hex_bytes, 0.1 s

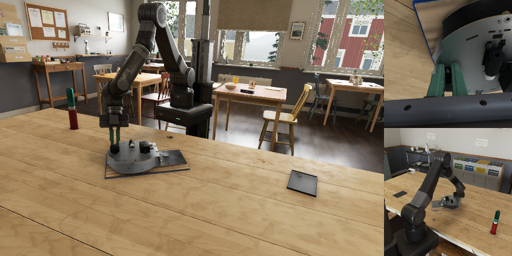R -289 395 853, 11 89 -44, 96 1 26, 10. Base. Camera 1227, 2 34 94, 100 -5 0

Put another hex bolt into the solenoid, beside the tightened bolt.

7F48017E9800800800E90800800800
